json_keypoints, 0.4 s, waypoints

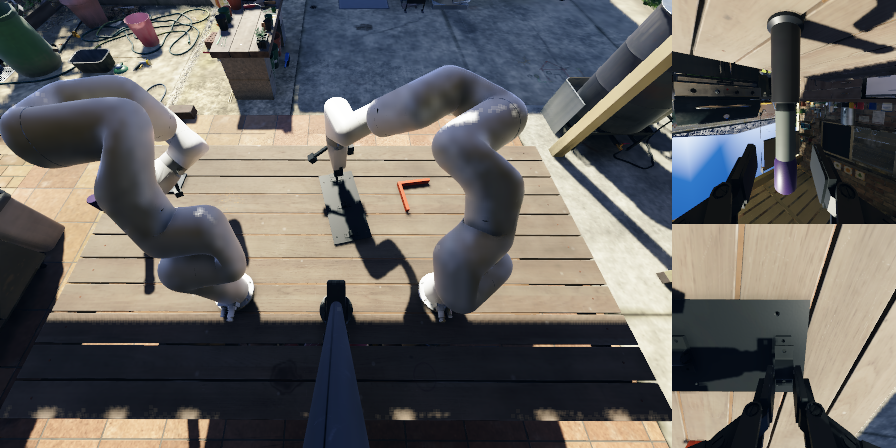R 515 -5 68, 0 -2 -100, 98 22 0, 19. L 317 639 158, -65 72 -26, -74 -67 0, 56. Camera -97 0 788, 46 0 -89, 0 -100 0
{"right": {"points": [514.7, -2.8, 188.1, 496.0, -9.5, 68.1, 533.9, -0.9, 68.1]}, "left": {"points": [395.1, 553.5, 189.5, 289.0, 613.7, 158.3, 345.7, 665.0, 158.2]}}

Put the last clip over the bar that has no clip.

{"right": {"points": [513.5, -2.2, 173.0, 504.0, -7.3, 53.1, 523.5, -2.9, 53.0]}}
